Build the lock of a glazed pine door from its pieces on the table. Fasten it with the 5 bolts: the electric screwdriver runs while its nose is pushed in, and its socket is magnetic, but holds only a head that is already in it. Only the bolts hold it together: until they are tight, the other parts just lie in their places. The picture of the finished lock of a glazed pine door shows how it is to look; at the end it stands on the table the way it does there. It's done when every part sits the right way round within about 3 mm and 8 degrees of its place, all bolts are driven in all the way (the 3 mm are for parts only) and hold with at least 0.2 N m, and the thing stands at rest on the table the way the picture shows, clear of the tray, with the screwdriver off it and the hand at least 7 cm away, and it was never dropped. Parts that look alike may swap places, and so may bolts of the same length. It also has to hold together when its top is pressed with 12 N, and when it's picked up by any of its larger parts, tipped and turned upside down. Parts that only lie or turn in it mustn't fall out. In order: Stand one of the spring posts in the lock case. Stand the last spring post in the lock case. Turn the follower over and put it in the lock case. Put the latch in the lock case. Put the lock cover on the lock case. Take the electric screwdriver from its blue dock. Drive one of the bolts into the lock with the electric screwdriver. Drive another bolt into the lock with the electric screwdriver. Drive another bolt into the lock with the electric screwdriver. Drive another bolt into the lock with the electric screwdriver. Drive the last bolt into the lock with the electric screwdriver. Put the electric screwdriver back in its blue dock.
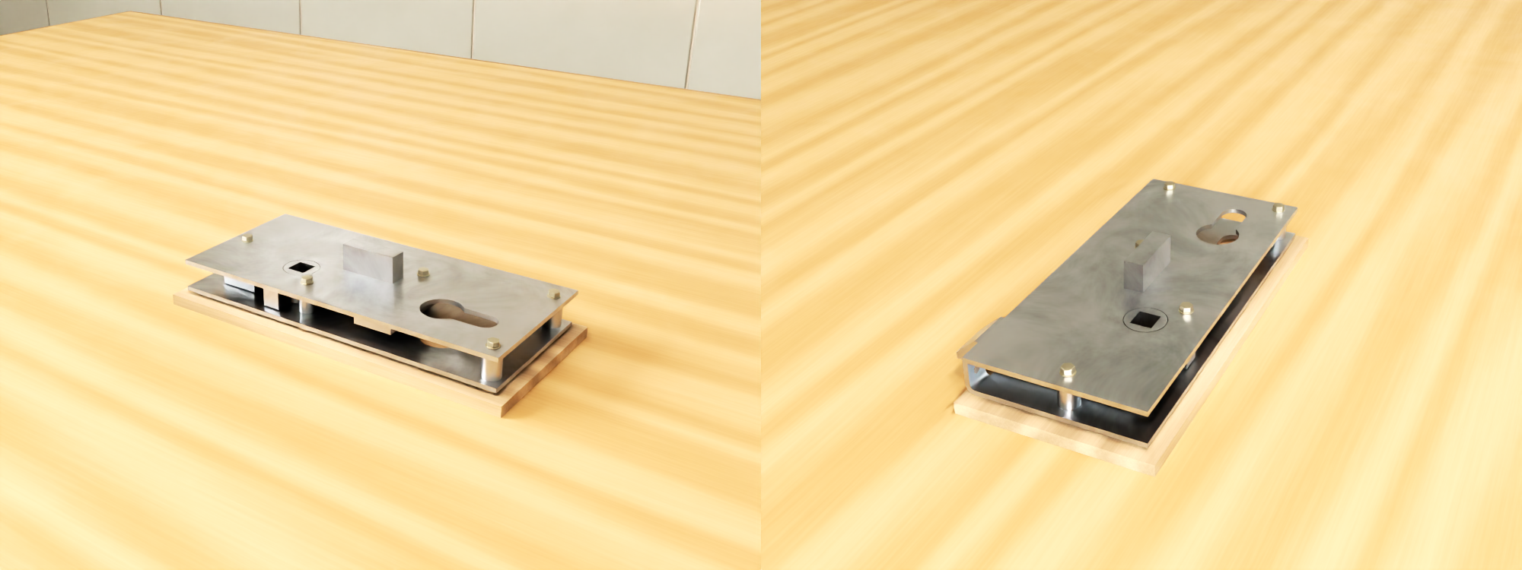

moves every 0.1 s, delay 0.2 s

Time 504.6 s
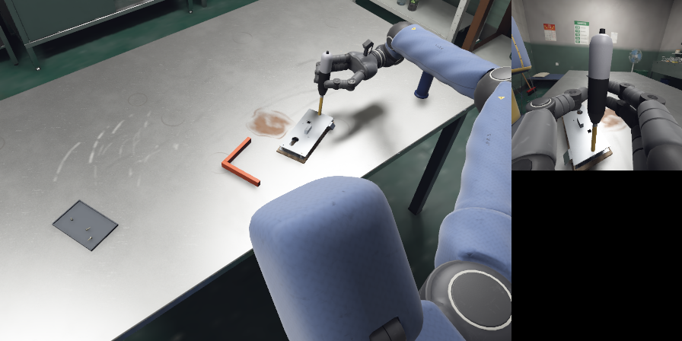C549 R550705522414500449449501586025t500476675i515524678m485524678e634655444

hold
hold
hold
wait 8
R500490499
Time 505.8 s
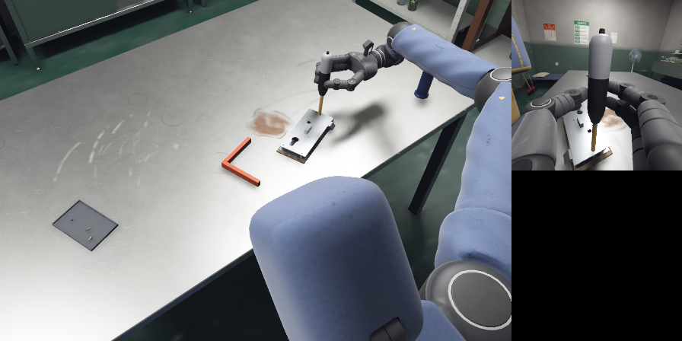C549 R550705522414500450450501586025t500476675i515524677m485524678e634655444

R500480499
R499476498
R499480497
R499488498
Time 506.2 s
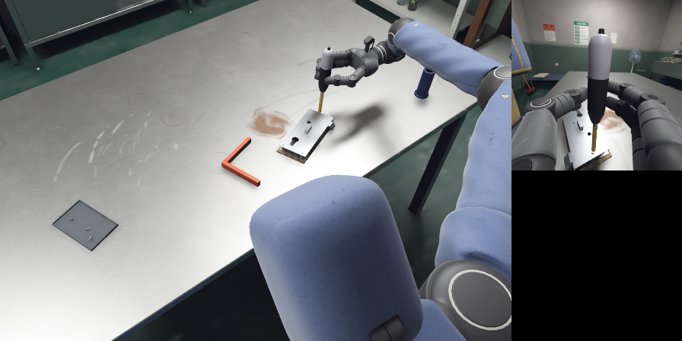C549 R550701522414500450450501586025t500476675i515524677m485524678e635654443

hold
hold
hold
hold
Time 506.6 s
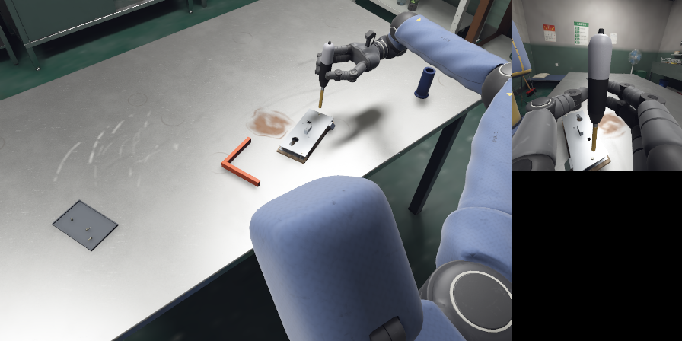C549 R550697522414500450450501586025t500476675i515524677m485524678e636651443

hold
hold
Rm500477491
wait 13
Rt500527489
hold
hold
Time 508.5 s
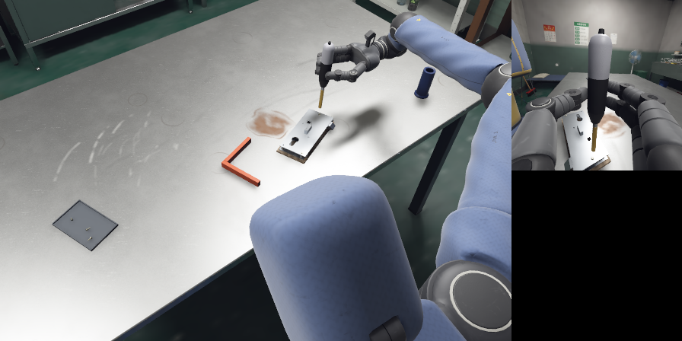C549 R550697522414500450450501586025t500476675i515523677m485524678e636651443

hold
Rt500528488
hold
hold
hold
hold
Ri500478491
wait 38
Ri500478492
hold
hold
hold
hold
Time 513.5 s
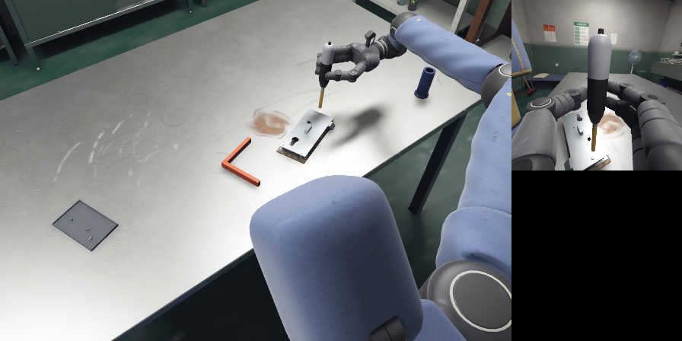C549 R550697522414500450450501586025t500476676i515523677m485523677e636651443

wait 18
R497497497
R490498491502499500500
R481499485504499500500
R474500480506499500500
R469500476506499499500
R464501472507498499500
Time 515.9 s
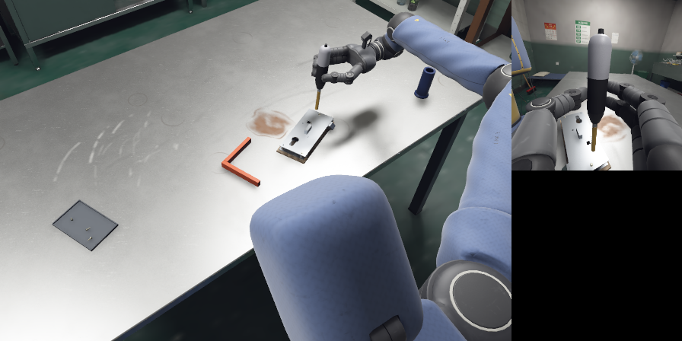C549 R547698520414501449449499586025t500476676i515523677m485523677e637652442

R460501470508498499500
R458502468509498500500
R459501469509498500500
R460501469508498500500
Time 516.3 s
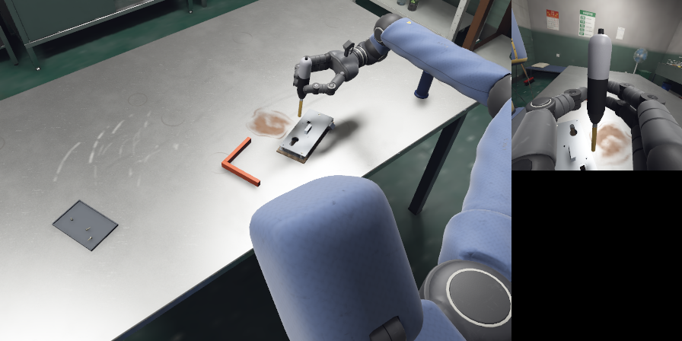C549 R531699508415508447447490584025t500476676i515523677m485523677e641658440

R460501469508498500500
R459501468508498500500
R459500468508498499500e498511499
R459501468508498499500
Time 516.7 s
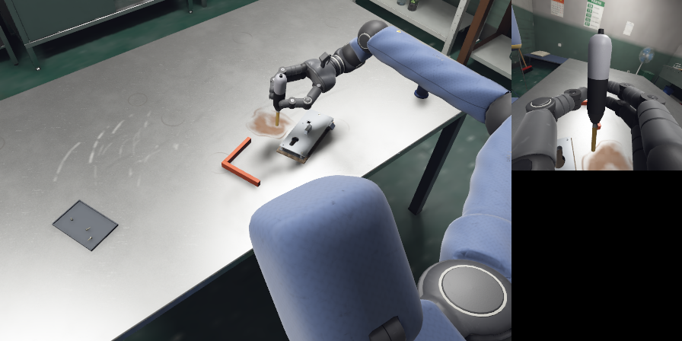C549 R514701495417515446444480580025t500476676i515523677m485523677e643668438

R460501470508498500500
R460502470508497500500
R459502470508497500500
R458501469508497500500e484503508
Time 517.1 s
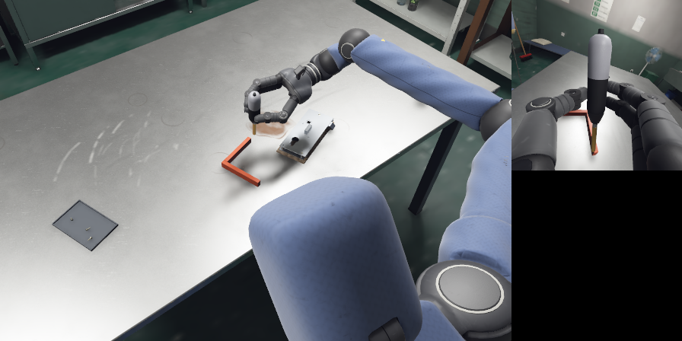C549 R497702482420522445440471575025t500476676i515523677m485523677e641673438

R459501469508497500500
R459501469508497500500
R458502469508497500500
R458501470508497500500e476502511
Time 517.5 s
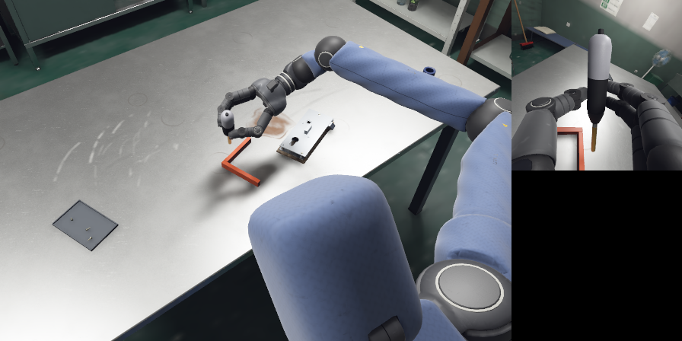C549 R479704469423529444437463568025t500476676i515523677m485523677e634675442

R459501470508497500500
R459500469508496500500
R459502469508496500500
R459502470508496500500e469498511
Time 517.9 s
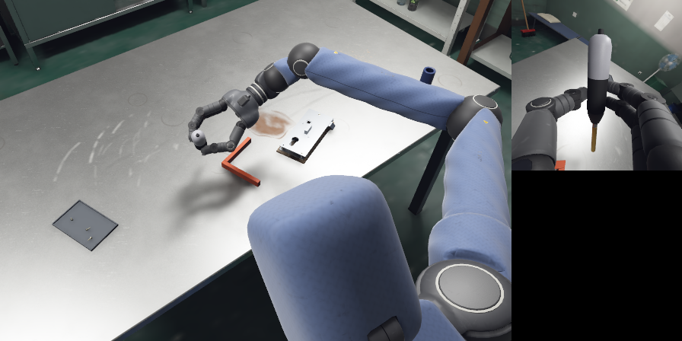C549 R461706457425535443434455560025t500476676i515523677m485523677e624676446

R459502469508496500500
R460500469507496500500
R461502470507496500500
R460502470507496500500e462495509
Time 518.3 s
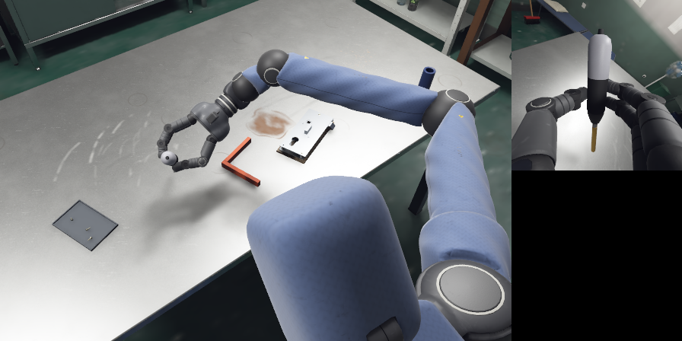C549 R444708444429542443430449550025t500476676i515523677m485523677e610676451

R459501470508495500500
R459500469508495500500i500479492
R460502469507496500500
R460501469507496500500e458494505
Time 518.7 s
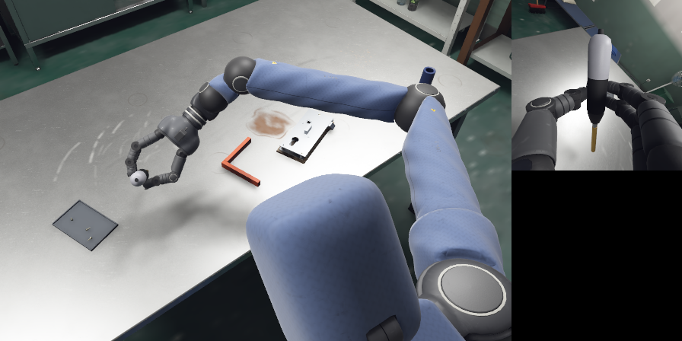C549 R426709431433548443427444539025t500476676i515523677m485523677e593674455

R461501470507496500500
R461501470507495500500
R460500470507495500500
R459502469507495500500e449489498
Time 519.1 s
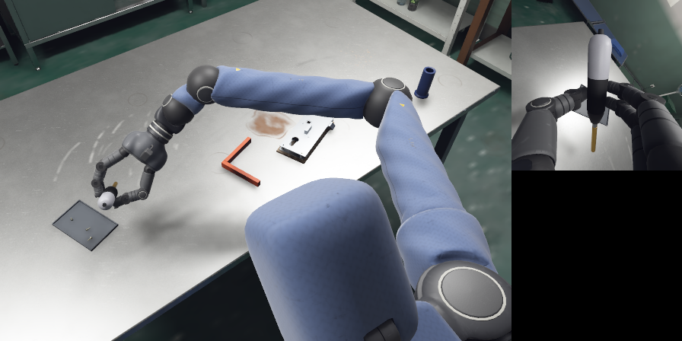C549 R411711419437553443424441529025t500476676i515523677m485523677e574672457

R459502470507495500500
R459500469507495500500
R460503469507495499500
R459501470507495500500e449486490
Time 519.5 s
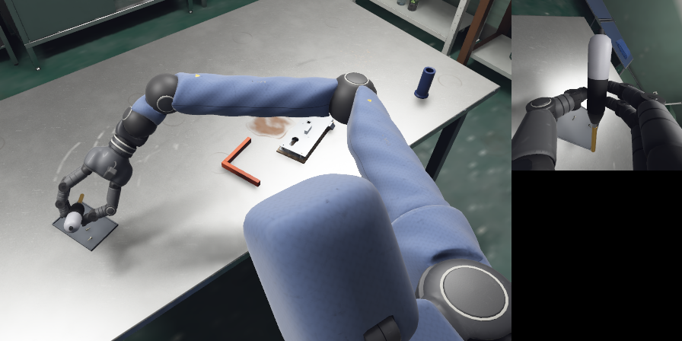C549 R392712405442559444423438515025t500476676i515523677m485523677e552667455

R460501471507497500500
R464503471507503498500
R471505475506511497500
R485508485505523496500e489503496
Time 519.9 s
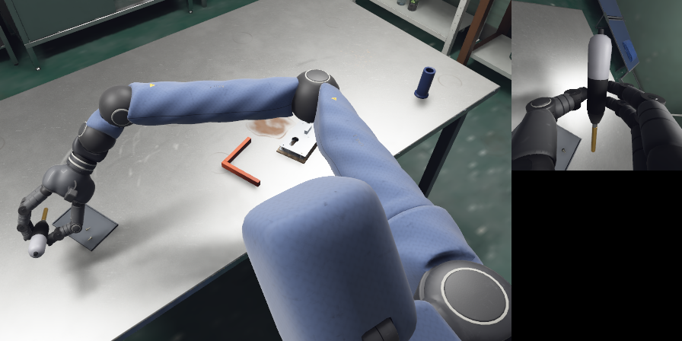C549 R374715392447565446421438503025t500476676i515523677m485523677e530662451

R497509493504533496500
R503509496503537498500
R503509496501536501500e495509497
R502509496501533503500
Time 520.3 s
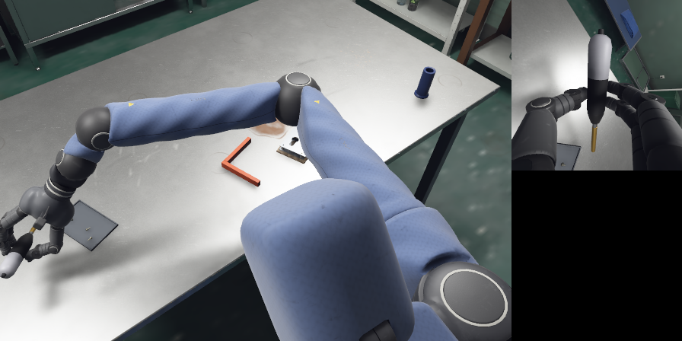C549 R366718386440571464420442518025t500476676i515523677m485523677e522662448

R501508497501529503500
R501507496500525504500
R501506497500519504500e485506493
R502508498500513503500
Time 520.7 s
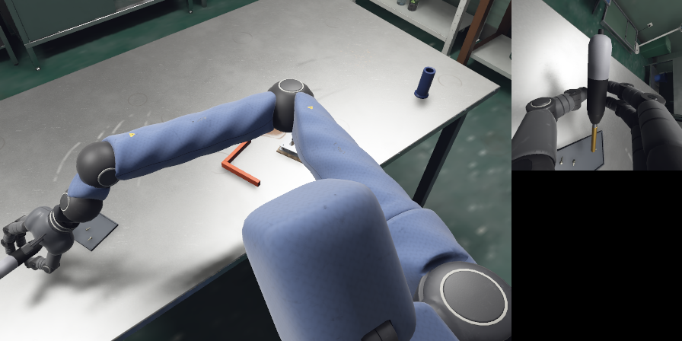C549 R366723386429571502442440555025t500476676i515523677m485523677e517666446

R501509500500508501500
R501506499
hold
R500498499501500500500
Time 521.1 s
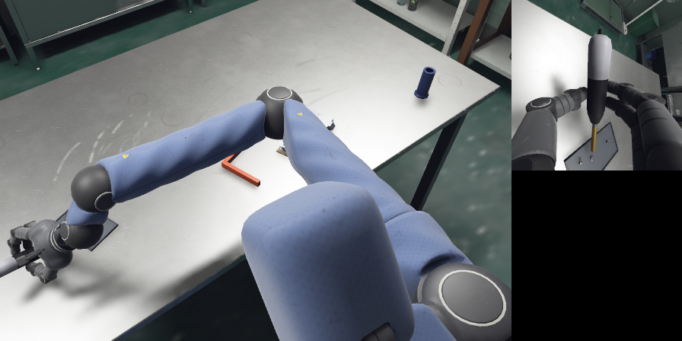C549 R367727386428568516457438566025t500476676i515523677m485523677e512668443

hold
hold
hold
hold
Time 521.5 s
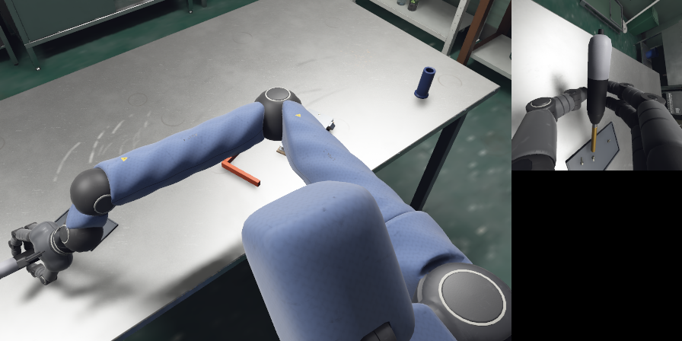C549 R367728386428567517458438566025t500476676i515523677m485523677e512669443

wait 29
Rm500477491
hold
hold
hold
hold
hold
hold
hold
hold
R502500501
R504503504
R505504506
R505503506
R503502503
R501500500
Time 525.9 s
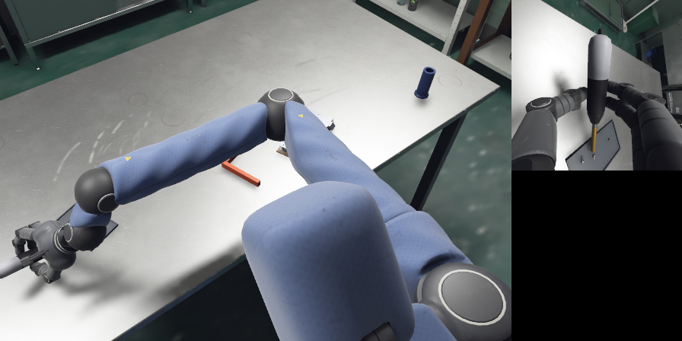C549 R368729388428567517458438566025t500475676i515523677m485523677e514670444

hold
hold
hold
hold
hold
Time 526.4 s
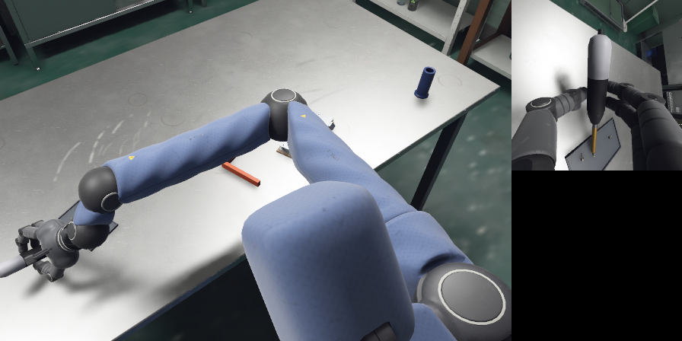C549 R369730389428568517458438566025t500476676i515523677m485523677e515671444

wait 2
R501498500
R503498502
R504498503
R504498504
R505498505
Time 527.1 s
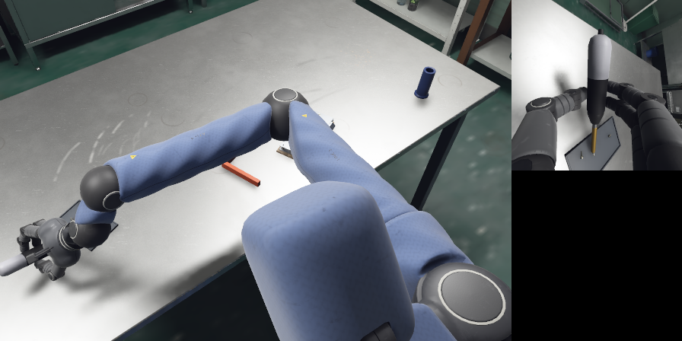C549 R370730390428568517458438566025t500476676i515523677m485523677e516671445

R506499507
R508499509e514500506
R509498511
R508498510
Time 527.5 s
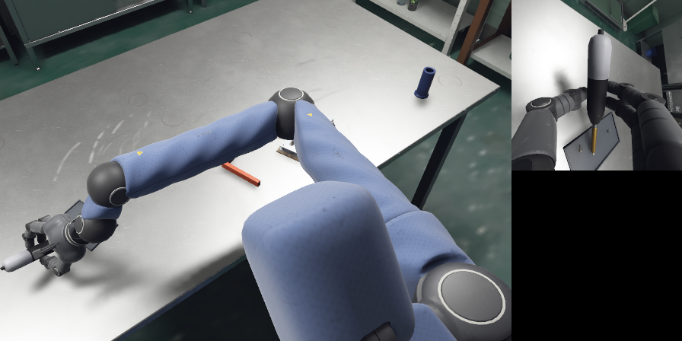C549 R372730392428568517458438566025t500476676i515523677m485523677e519671446

R508498509
R506498506
R505498504
R503499503
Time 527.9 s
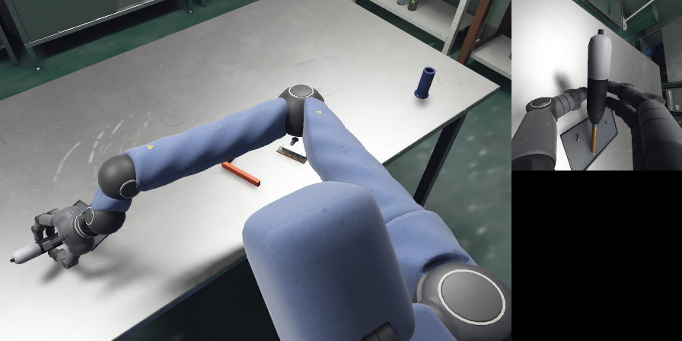C549 R376730397428567517458438566025t500476676i515523677m485523677e525671448

R501500501
hold
R500499499
R501499499503502504500e506506501
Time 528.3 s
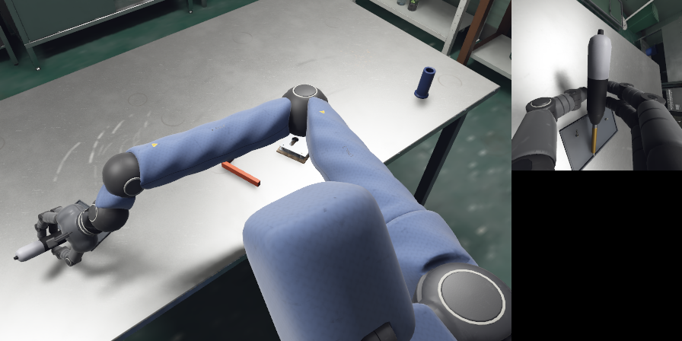C549 R377730399428568517458438566025t500476676i515523677m485523677e527671449

R501500498506505509500
R501500498508507512500e509520500
R501500498508507512500i500480493
R500500498503502504500
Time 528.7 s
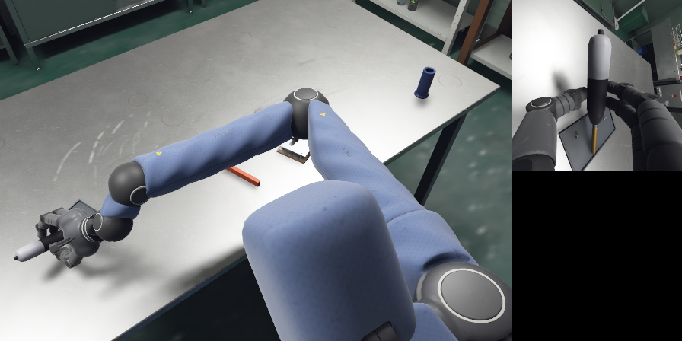C549 R377730399424560524466431564025t500475676i515523677m485523677e528674449

R500498499495496494500
R499497501491493488500
R500497501490492487500
R499496500489492486500
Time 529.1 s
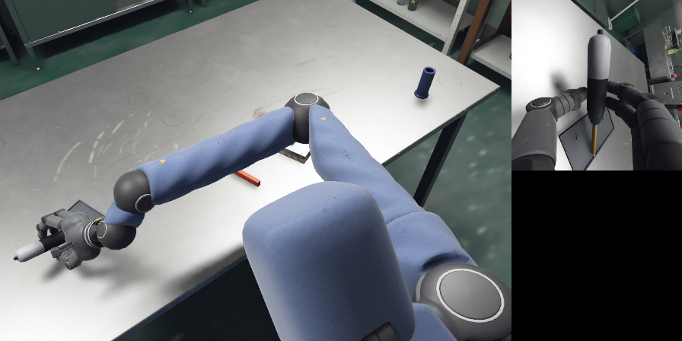C549 R377730399423558527469429563025t500475676i515523677m485523677e529677449

R499496500489493486500
R499496500490493487500e488482498
R499497500492494488500
R499495500495496492500i500479492
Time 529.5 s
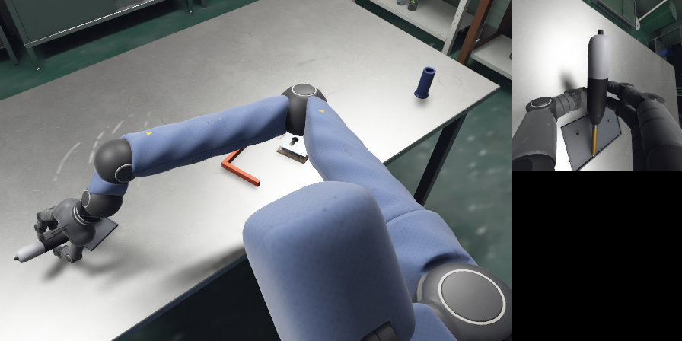C549 R377730399434574509449447568025t500476676i515523677m485523677e526670449

R498493498
R497493495
R494493491
R492494490
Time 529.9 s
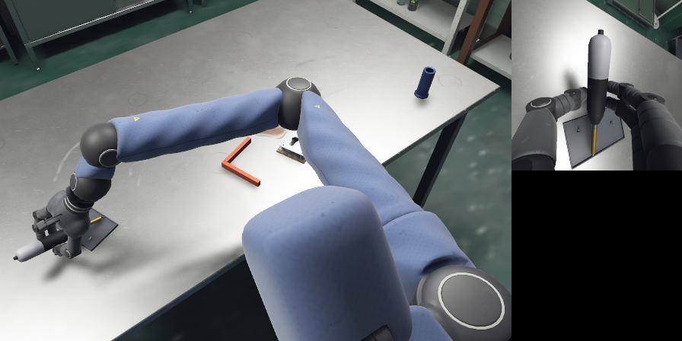C549 R377730399443582499439459568025t500476676i515523677m485523677e522665448

R492495490
R495496493
hold
hold
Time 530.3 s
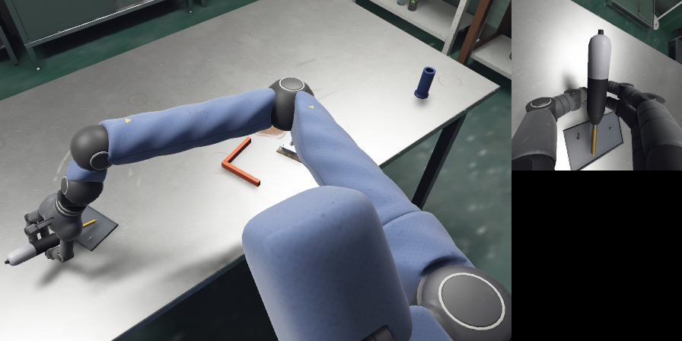C549 R373728395443582499439459568025t500476676i515523677m485523677e518664447

hold
R500498499
hold
hold
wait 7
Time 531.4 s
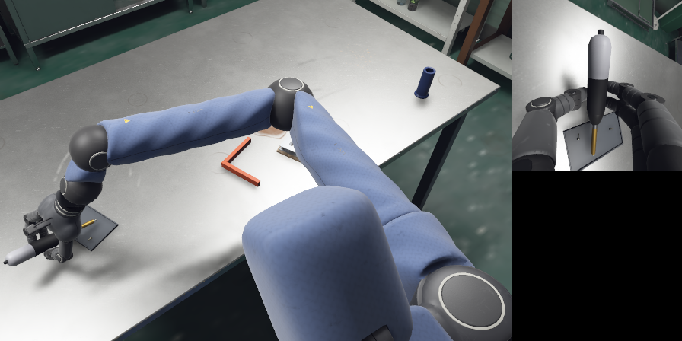C549 R373727395443582499440459568025t500476676i515523677m485523677e518664446

Rm500478491
hold
hold
hold
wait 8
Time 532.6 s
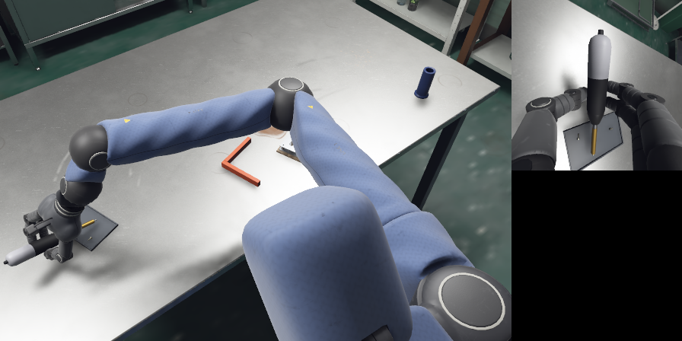C549 R373727395443582499440459568025t500476676i515523677m485523677e518664446

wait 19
Rt500529487
hold
hold
hold
hold
hold
hold
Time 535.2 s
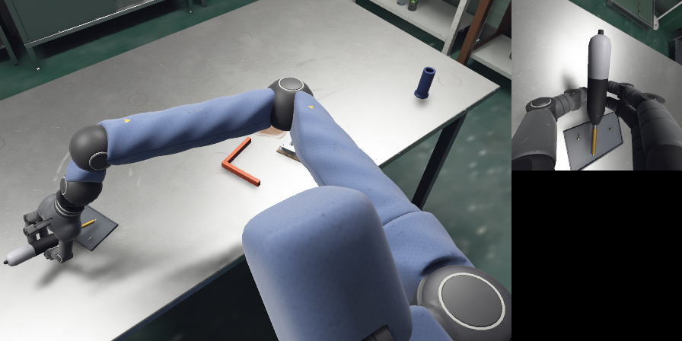C549 R373727395443582499440459568025t500476676i515523677m485523677e518664446

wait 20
Rm500478492
hold
hold
hold
hold
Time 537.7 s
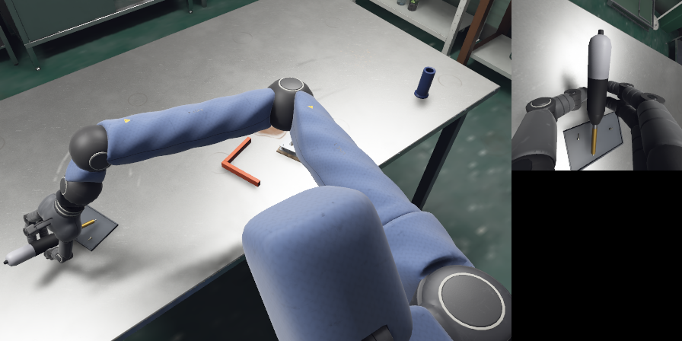C549 R373727395443582499440459568025t500476676i515523677m485523677e518664446

hold
hold
hold
hold
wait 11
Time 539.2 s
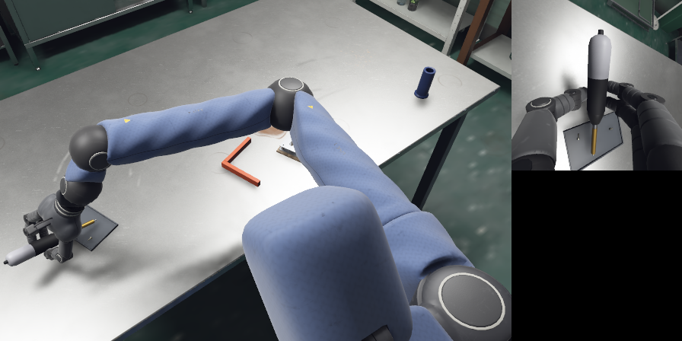C549 R373727395443582499440459568025t500476676i515523677m485523677e518664446

hold
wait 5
R505499497500499497500
R512501493501498493500
R519503489502497488500
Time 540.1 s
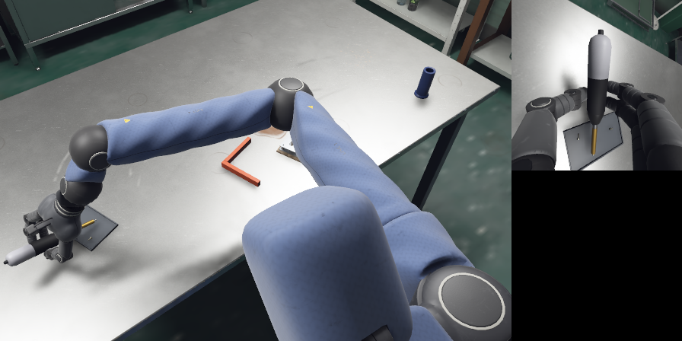C549 R374728395443582499439459568025t500476676i515523677m485523677e518664446

R523505486502496484500e480472492
R527506484502495481500e477454489
R531508483502494479500e474441484
R532508484502494479500e474439480
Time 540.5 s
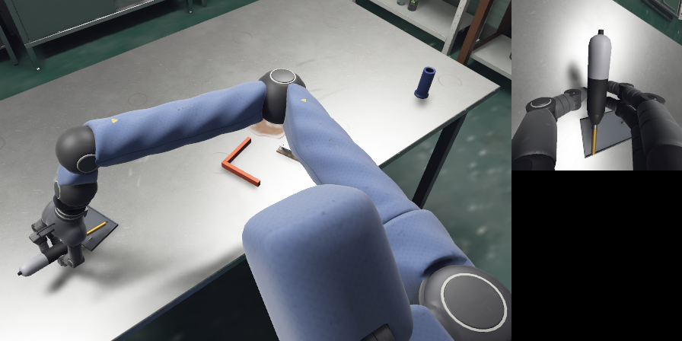C549 R383730390459591498429470564025t500476676i515523677m485523677e513657444

R530508486501494480500e474446477
R525503488500495482500e476450476
R520504489500496485500e477461477
R514507492500497489500e482475482
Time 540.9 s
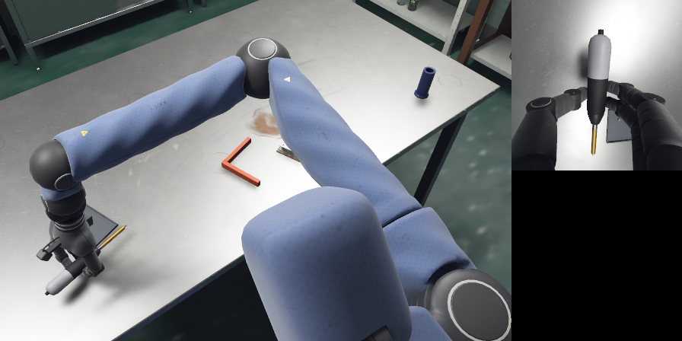C549 R396734384486599498418490557025t500476676i515523677m485523677e503633437

R507508496e488486488
R503508498500500497500
R501502500500500499500
hold
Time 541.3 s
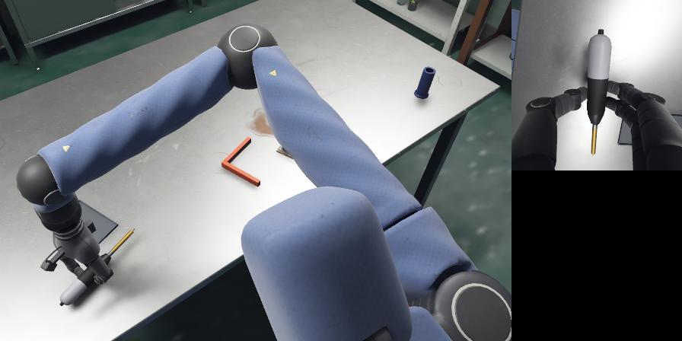C549 R402739382499600498416500554025t500476676i515523677m485523677e496621430

hold
hold
hold
hold
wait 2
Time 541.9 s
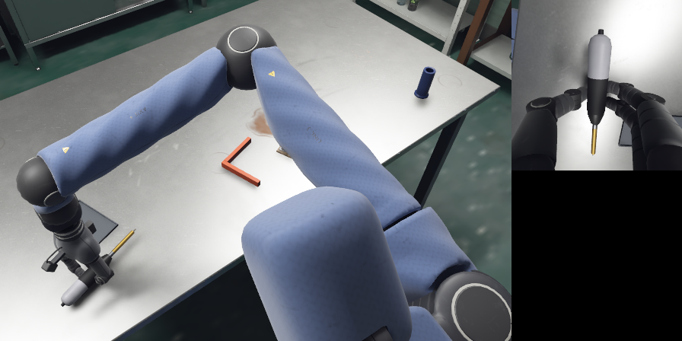C549 R402739382499600498416501554025t500476676i515523677m485523677e495621429

hold
hold
hold
hold
hold
Rt500528488
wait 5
R500499499
R500500499
R500502499
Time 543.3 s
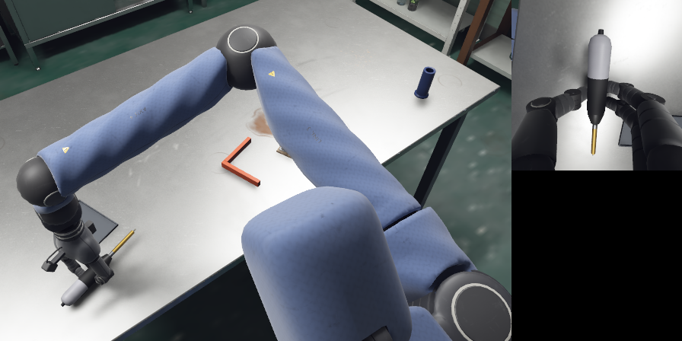C549 R402739382499600498416501554025t500476676i515523677m485523677e495621429

R500503499
R500502499
R500501499e498499499
R500498499e500502500
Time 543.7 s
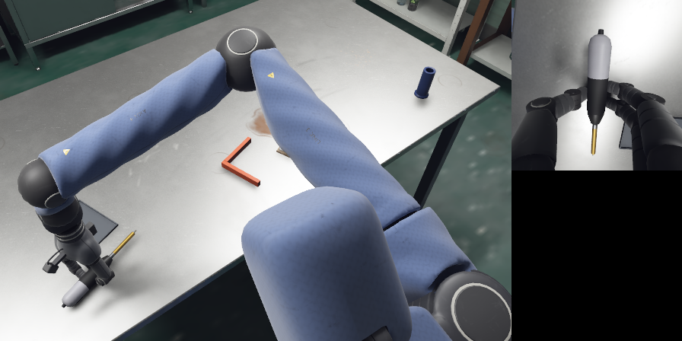C549 R402741382499600498416501554025t500476676i515523677m485523677e495622429

hold
hold
hold
hold
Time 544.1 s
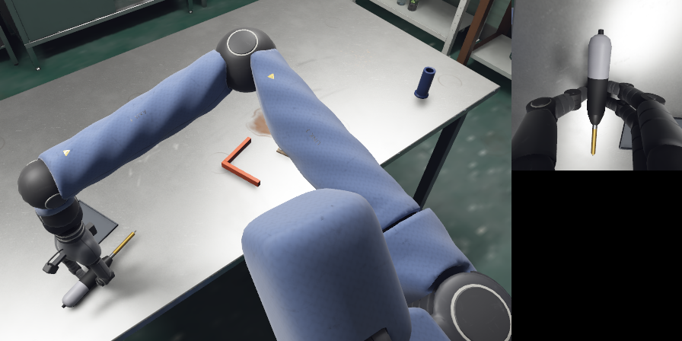C549 R402741382499600498416501554025t500476676i515523677m485523677e495622429

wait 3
R500499499t500522491i500483494m500483494
Rt500507497i500494498m500494498
Rt500499500i500501500m500501500
Rt500498500i500502500m500502500
Rt500498500i500503500m500504500
Rt500497500i500504500m500505500
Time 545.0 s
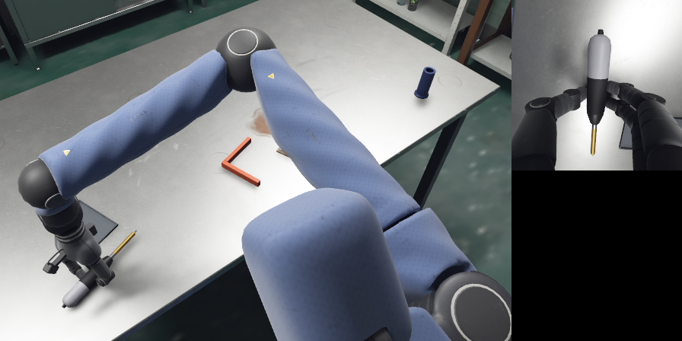C549 R402741382499600498416501554027t500474676i515523677m485523677e495622429

Rt500494500i500507500m500508501
Rt500494500m500508501
Rt500496500
hold
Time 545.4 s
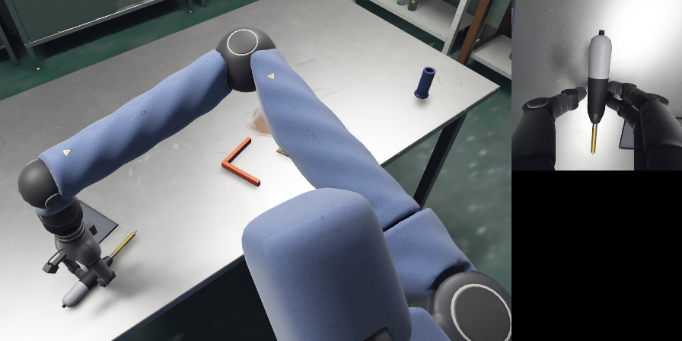C549 R402741382499600498416501554035t500471676i515528678m485528677e495622429

Rm500504500
Rm500503501
Rm500503501
R500498499
R499497499m500502501
R499497499m500500501
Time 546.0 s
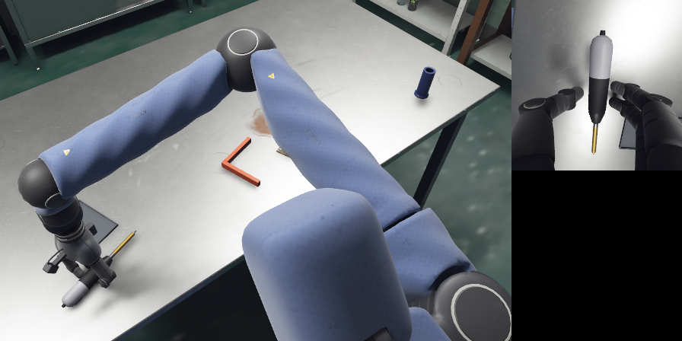C549 R402741382499600498416501554045t500466676i515533678m485533678e495622429

Rm500498499
Rm500498499
hold
Rm500499500
hold
